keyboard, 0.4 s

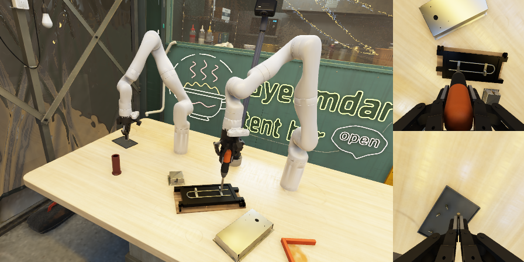R -389 661 1285, 0 100 0, -3 0 -100, 2. L 172 502 840, -1 100 -1, -96 -1 -29, 35. Camera 1484, 3 42 91, 100 -8 0

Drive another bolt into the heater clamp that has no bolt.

R> x2 L> d1 f3 w1 x10
